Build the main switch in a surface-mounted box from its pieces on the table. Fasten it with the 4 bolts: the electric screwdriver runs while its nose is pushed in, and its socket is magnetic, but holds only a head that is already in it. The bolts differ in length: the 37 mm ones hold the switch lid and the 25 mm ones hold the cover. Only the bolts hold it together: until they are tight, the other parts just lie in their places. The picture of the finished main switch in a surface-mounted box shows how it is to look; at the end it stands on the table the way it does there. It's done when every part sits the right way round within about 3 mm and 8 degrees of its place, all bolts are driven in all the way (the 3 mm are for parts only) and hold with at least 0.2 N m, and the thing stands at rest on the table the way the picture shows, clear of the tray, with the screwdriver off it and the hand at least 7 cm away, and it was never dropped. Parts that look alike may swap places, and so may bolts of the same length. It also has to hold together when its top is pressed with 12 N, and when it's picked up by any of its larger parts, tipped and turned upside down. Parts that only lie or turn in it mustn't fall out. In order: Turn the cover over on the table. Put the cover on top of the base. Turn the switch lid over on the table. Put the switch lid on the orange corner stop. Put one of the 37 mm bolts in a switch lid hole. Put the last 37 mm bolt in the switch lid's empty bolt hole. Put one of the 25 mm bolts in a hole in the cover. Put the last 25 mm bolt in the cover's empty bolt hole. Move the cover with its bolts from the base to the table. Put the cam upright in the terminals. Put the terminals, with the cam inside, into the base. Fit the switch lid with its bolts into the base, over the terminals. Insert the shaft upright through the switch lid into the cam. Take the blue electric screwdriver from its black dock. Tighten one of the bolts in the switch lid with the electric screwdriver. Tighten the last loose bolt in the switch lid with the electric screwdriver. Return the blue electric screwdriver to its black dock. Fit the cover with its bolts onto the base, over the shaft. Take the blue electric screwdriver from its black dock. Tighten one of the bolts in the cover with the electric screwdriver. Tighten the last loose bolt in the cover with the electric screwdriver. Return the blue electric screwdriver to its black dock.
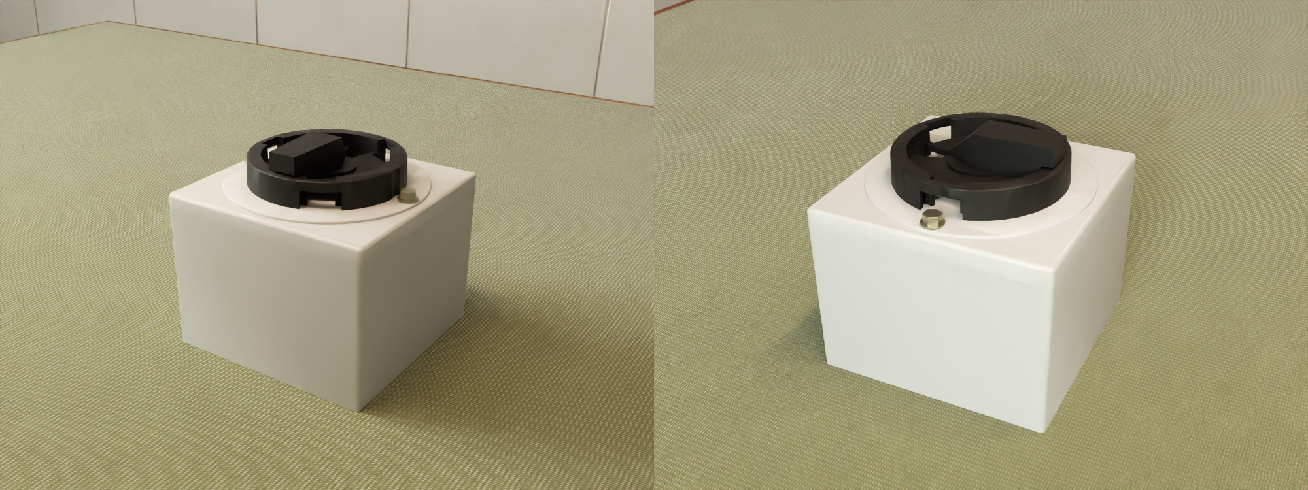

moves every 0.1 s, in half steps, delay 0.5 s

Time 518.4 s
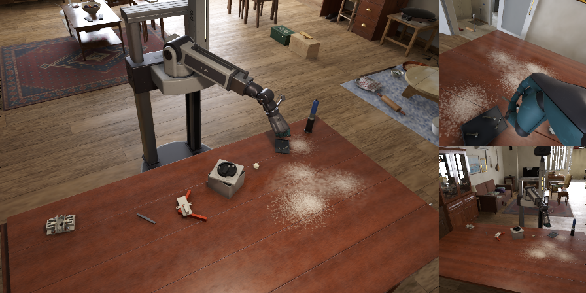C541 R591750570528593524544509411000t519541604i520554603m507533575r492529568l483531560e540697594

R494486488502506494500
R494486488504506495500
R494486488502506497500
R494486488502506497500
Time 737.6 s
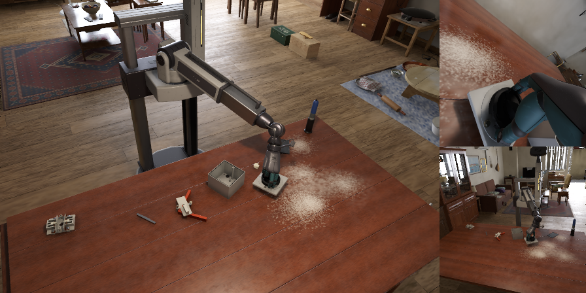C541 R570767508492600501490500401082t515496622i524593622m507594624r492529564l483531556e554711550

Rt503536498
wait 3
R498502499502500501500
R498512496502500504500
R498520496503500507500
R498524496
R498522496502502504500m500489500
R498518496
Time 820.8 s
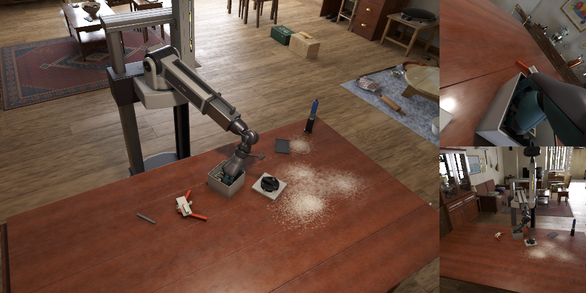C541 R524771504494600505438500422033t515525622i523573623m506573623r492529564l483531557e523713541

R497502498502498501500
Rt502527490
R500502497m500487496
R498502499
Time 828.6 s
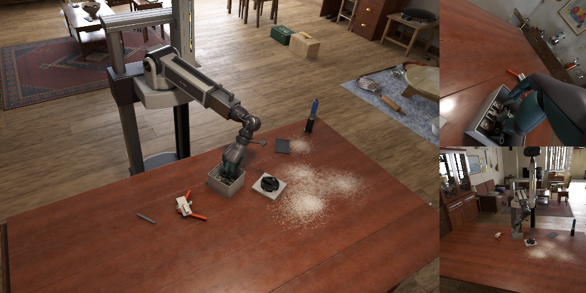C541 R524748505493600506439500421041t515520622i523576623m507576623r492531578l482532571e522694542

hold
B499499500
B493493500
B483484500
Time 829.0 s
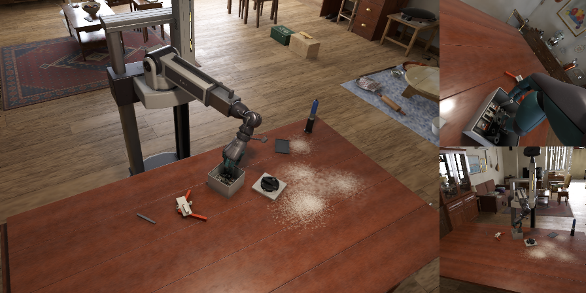C541 R524746505493600506438500421041t515520622i523576623m507576623r492531578l482532571e522693542

B472474500
B465468500
B464466499
B468469499
B475477500
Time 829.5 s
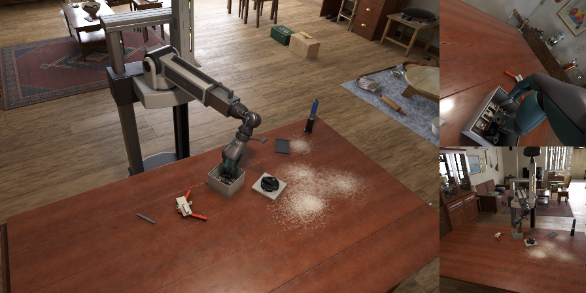C541 R520747505493600506438500421041t515520622i523576623m507576623r492531578l482532571e518693543

B485487500
hold
hold
hold
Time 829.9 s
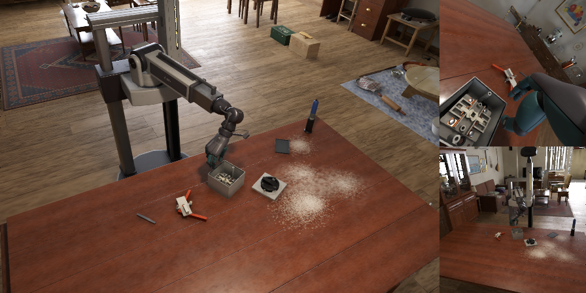C541 R498746512493600506438500421041t515520622i523576623m507576623r492531578l482532571e499693549

hold
hold
hold
R500500497
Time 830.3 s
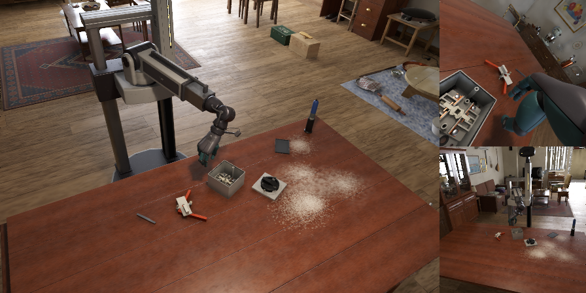C541 R496746513493600506438500421041t515520622i523576623m507576623r492531578l482532571e495693550

hold
hold
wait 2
Rt500499500i500501500m500499499
Rt500493502i499508500m499491496
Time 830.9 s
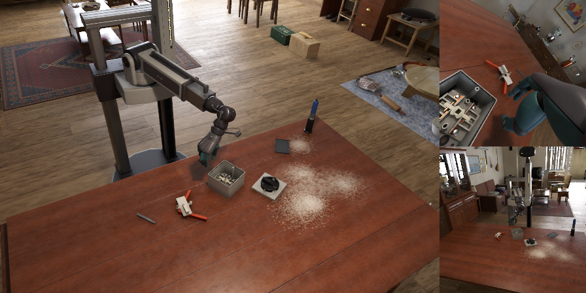C541 R496746513493600506438500421041t515520622i523576623m507576623r492531578l482532571e495693551

Rt500483502i496518499m498476487
Rt500475500i494524496m499469478
Rt501480499i495520495m501471470
Rt500485498i495511496m501484480
hold
Rm500497493
Ri500501500
hold
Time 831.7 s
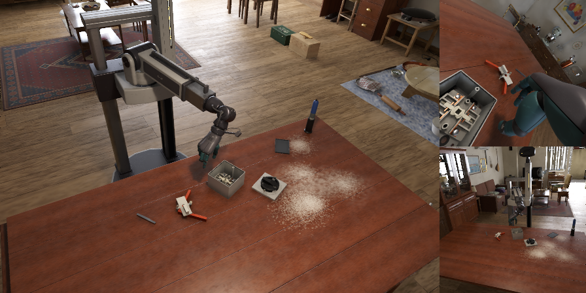C541 R496746513493600506438500421059t515497623i518599620m505544602r492531578l482532571e495693551

hold
hold
R497502493500498500500t500501500i500499500
R493502485500492500500t500506501i500495502m500500499r500500499l500500499
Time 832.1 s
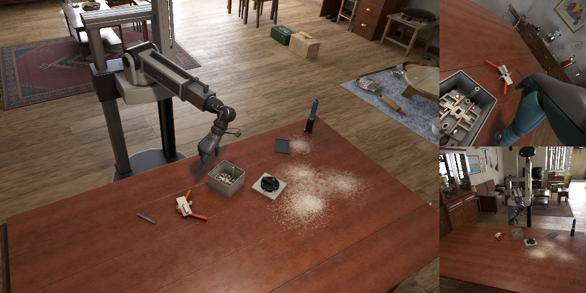C541 R496746513493600506438500421065t515490622i515603618m506537588r492531578l482532571e495693551

R489506477498486499500t500515502i500487503m501499496r500499496l501499497
R485508469498480499500t501526502i501477504m501498496l501499496
R483510463497476500500t501524500i501478503m501498496r500499496l502499496
R479512458496472499500t502532494i502469499m500498496r500499496l502499496
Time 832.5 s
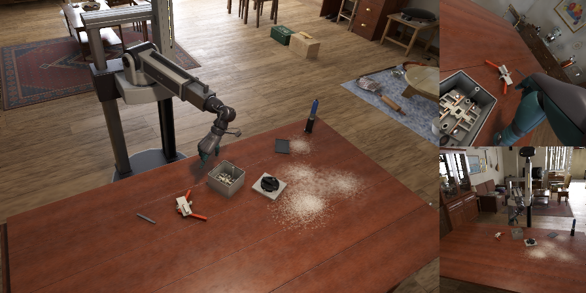C541 R496746513493600506438500421065t515490622i516604618m506536587r492531578l482532571e495693550

R476514455497470498500t501521495i501479499m500499497l501500498
R475514452497468498500t500503498i500497500m500501501r499500500l500501501
R475514450495466496500t499484502i498516501m500502505r499501503l500500504
R473514446495464496500t499477502i498523500m499503506
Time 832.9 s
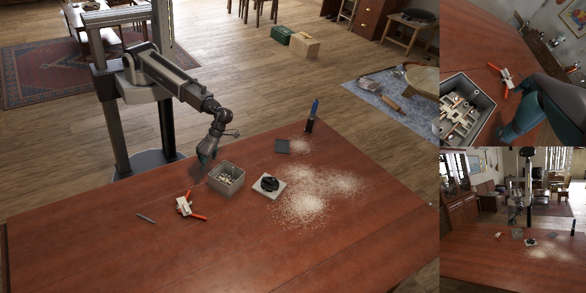C541 R493748507492600504450499413031t516513624i516583623m507535583r492530575l483531567e490694548

R471514444495464496500t499488501i498511500r500501503l500500504
R471514444495464496500t499494500i499504500
R471516444495464496500t500503500i500496500m500500501l499502503
R469516443495464496500i500491500l500501501
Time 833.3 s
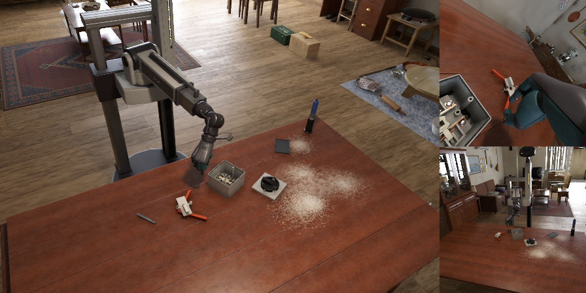C541 R489750499493600500468498405007t516529620i517567622m507534581r492530574l483531565e480697543

R471516444495464496500t501513498i501482499m501498497r500499496l500500499
R472516443498464496500t501522495i502474496m500498496l501499496
R472516443498464496500t500499500i500505500m500500501r500500501l500501501
R472518443496464495500r500501502
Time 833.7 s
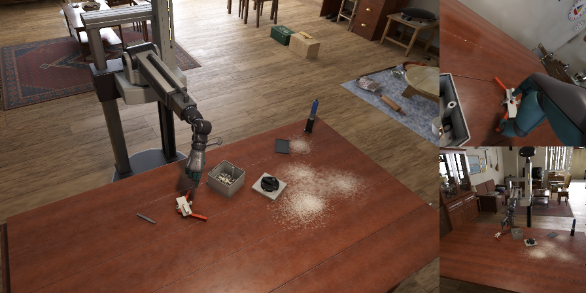C541 R484753487495600496494496400033t515512622i515583623m506537586r491531578l482531569e468700536

R475516450496468495500l500501502
R481510462498474496500m500501501l500500502
R488506476500484497500
hold
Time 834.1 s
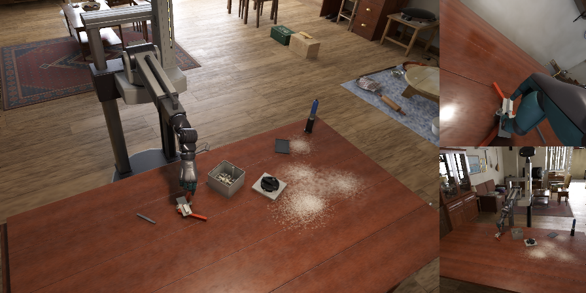C541 R478757476499600493520494402005t516528619i516562621m506535584r491531575l482531567e457704525

R498500496
hold
hold
hold
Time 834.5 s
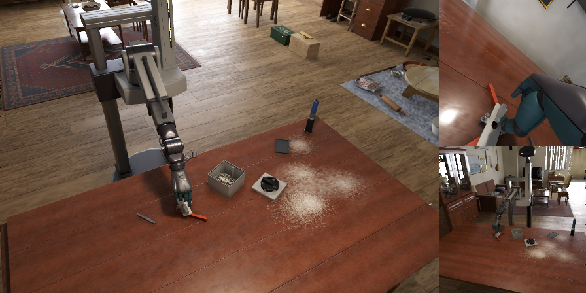C541 R474760466503600492540491409027t515516622i515579623m506536587r491532578l482532570e449706516

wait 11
R500506500
R500516500
R500528500
R500536500
R500536500
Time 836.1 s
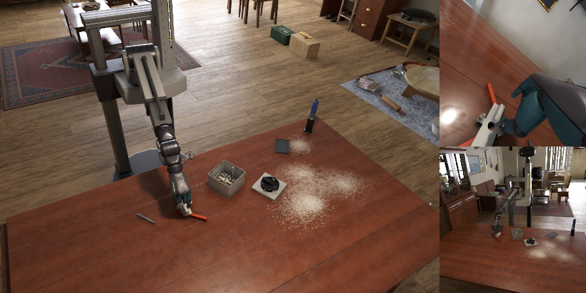C541 R473760466503600492541491409027t515516622i515579623m506536587r491532578l482532571e448706516

R501530498
R501522498
R501520498
R500516497
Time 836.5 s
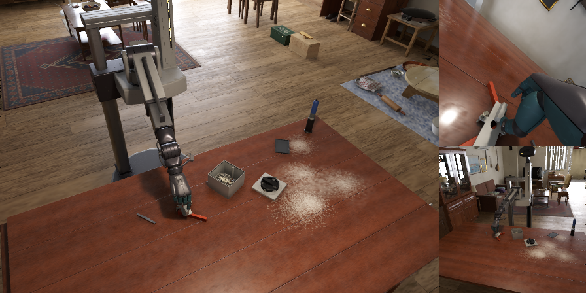C541 R473766466503600492541491409027t515516622i515579623m506536587r491532578l482532571e448711516

R500514497
R500510497
hold
hold
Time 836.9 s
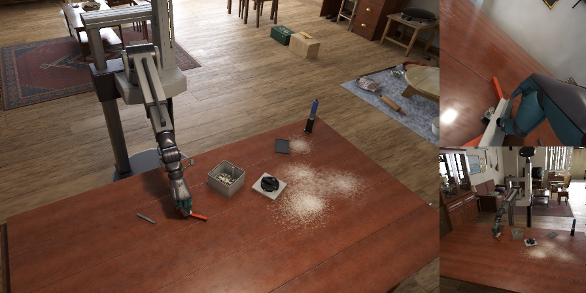C541 R473770466503600492541491409027t515516622i515580623m506536587r491532578l482532571e449715516

hold
hold
hold
Rt500502500i500497500
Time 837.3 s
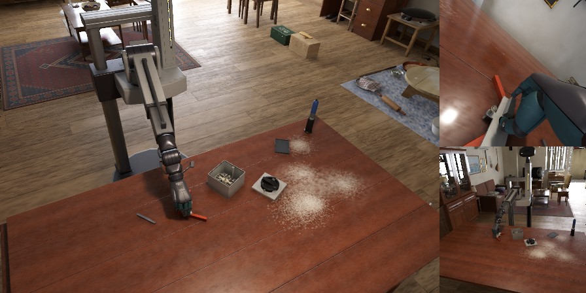C541 R473772465503600492541491409027t515516622i515579623m506536587r491532578l482532571e449717515

Rt500505500i500494500
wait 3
Ri499501500
Rt500498500i500498500
Rt500501500i500496500m500499497r500499496l501500497
Rt500502500i501494500m500498496
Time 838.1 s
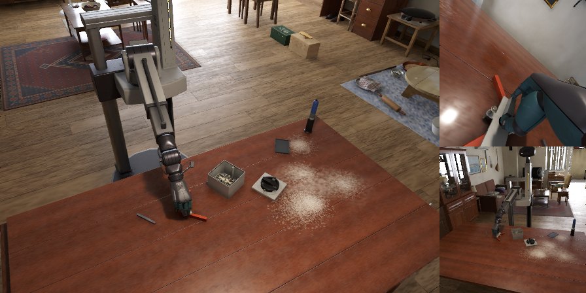C541 R473772465503600492541491409021t516520622i516574623m506536587r491532578l482532571e449717515

Rt500504500i500495500m500498496r500499496l502499496
Rt500505499i500495499m500498496r500499496l501499496
Rt500506499i500494499m500499496r500499496
Rt500504499i500495499r500499496
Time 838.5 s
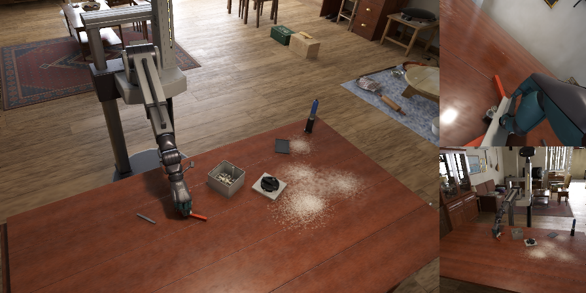C541 R473772465503600492541491409021t515519622i515574623m506536586r491532578l482532570e449717515

Rt500505499i500494500
Rt500508499i501492500m500500498
Rt500510498i501490499m500499496r500499496l501500498
Rm500499496l501500497
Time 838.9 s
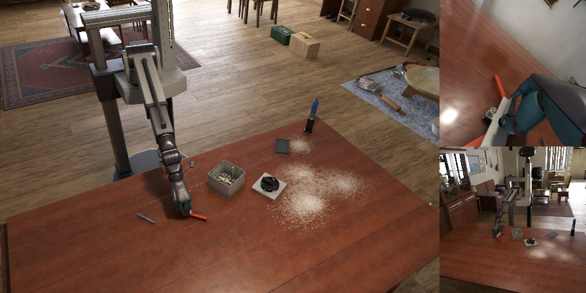C541 R473772465503600492541491409018t515520622i515572623m506534581r492530573l482531565e449717515

Rt501512498i501488499m500499496r500499496l501500496
Rm500499496r500499496l501500497
Rm500499496r500500496l501500497
Rm500500496r500500496
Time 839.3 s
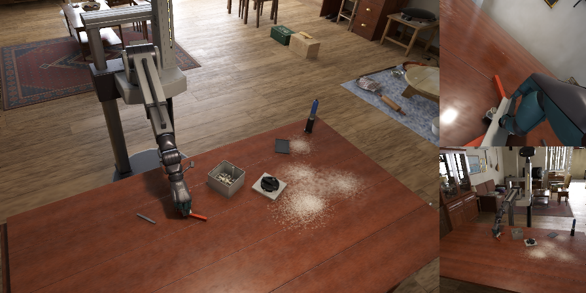C541 R473772465503600492541491409018t515520622i515571623m507534577r492529570l483531563e449717515

Ri501490499
Rm500500498r500500497
hold
hold
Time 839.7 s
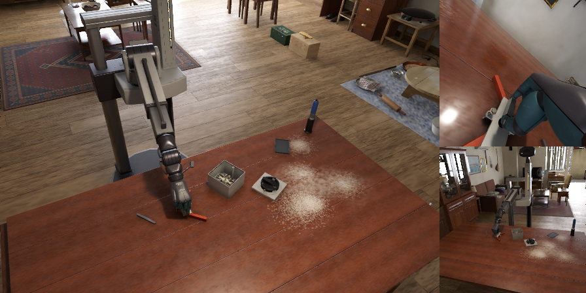C541 R473772465503600492541491409017t515519622i515570623m507532573r492528566l483531559e449717515

hold
hold
Rl501500500
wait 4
R500498500
R500494500
R500490497
R500488497
R498482499
R500474500
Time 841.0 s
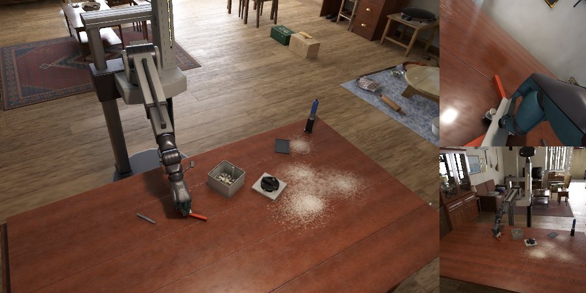C541 R473772466503600492541491409017t515519622i515570623m507533570r493528564l483531557e449717515

R500470497
R500468497t500511498i501491499
R500466500t500508498i501494499m500500501r499501500l500500501
R503464502500498500500t500506499i501496499m500500503r499501502l500500503
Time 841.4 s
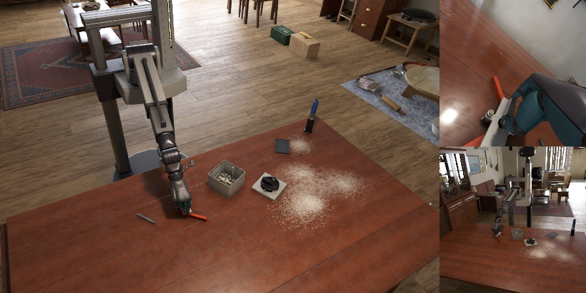C541 R473769465503600492541491409017t515519622i515570623m507532570r493528564l483531557e448715515

R513464509500496500500t500505499i500497500m500501505r499501504l500500505
R521464515500494500500i500498500m500501506r500500505l500501506
R530464524502492501500t500504500m500501507r500500506l500501506
R534464527502490501500i500498500m500501506r500501505l500501505
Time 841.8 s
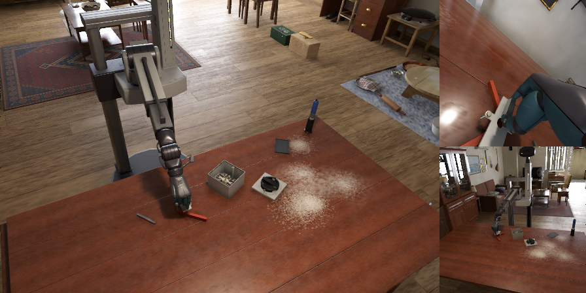C541 R473763465503600492541491409012t515522622i515567623m507532570r492529563l484531557e448709516

R542464530503488500500t500503500m500501505r500501504l500501504
R549466535503486500500i500499500m500501504r500501503l500500503
R550470536503486500500m500501503r500500503l500500503
R551472539502486501500m500501503
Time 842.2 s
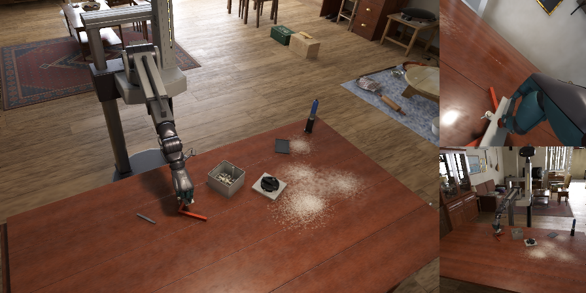C541 R478754470503600492545492411014t515522622i515567623m507533578r492529570l483531563e451702518

R551476539502486501500r500500502l500501502
R551476539503484500500
R552480540504484501500
R552484540503486502500m500501501
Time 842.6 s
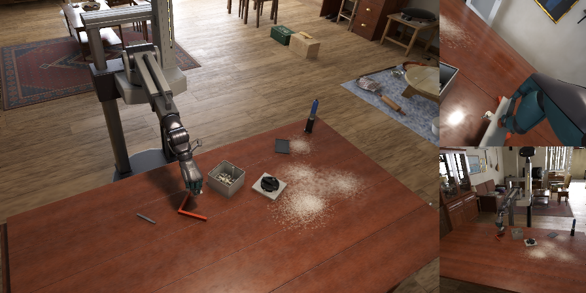C541 R487748476503600494553493415014t515522623i515568623m507534583r492530574l483531567e457696523

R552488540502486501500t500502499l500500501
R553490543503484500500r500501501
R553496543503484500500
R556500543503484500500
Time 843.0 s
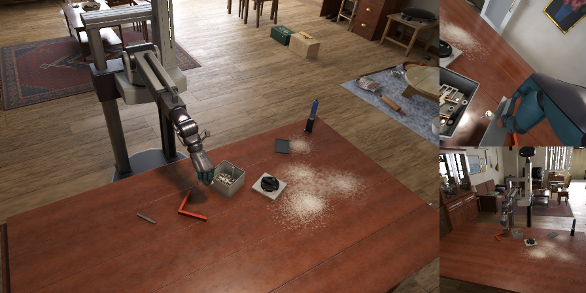C541 R498743485503600495562495422015t515522623i515568623m507535584r492530576l483532569e464691528

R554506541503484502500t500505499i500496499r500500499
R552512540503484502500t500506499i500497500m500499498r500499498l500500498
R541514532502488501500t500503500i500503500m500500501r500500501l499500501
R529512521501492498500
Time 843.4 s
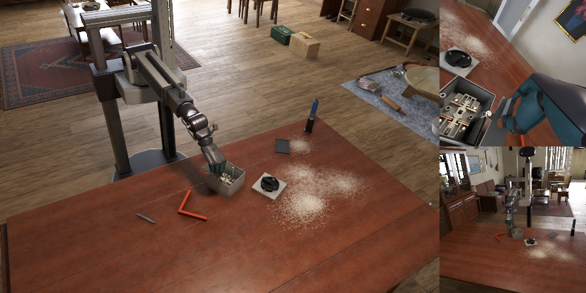C541 R509741495502600497570496429016t515521622i515568623m507536585r492531577l483532569e472689534

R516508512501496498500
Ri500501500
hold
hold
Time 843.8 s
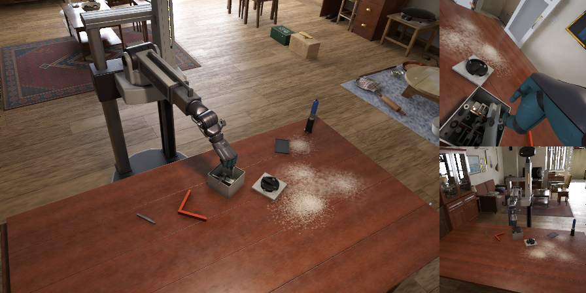C541 R520743503501600498577498436009t515526621i515566623m507536585r492531576l482532569e480691538

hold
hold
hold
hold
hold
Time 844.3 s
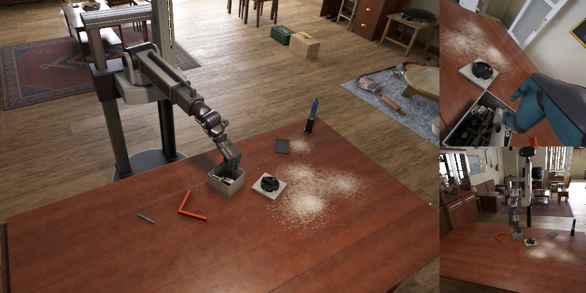C541 R522744505501600498578498438011t515526622i515569623m507536586r492531578l482532570e481691539

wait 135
R495504496499500504500
R489508495499500509500
R480514490497502515500
R469522488494502523500
R467528488493502527500
R469528488494502525500
R475526490496500519500
R486524492497500510500
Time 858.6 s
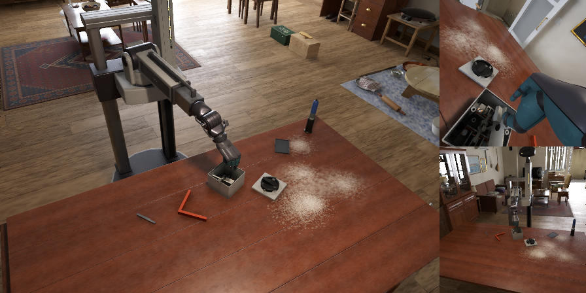C541 R520745504497600498578501438011t515526622i515569623m507536586r492531578l482532570e482692538

R494520495498500506500
R498518496
R500516497
R498516499
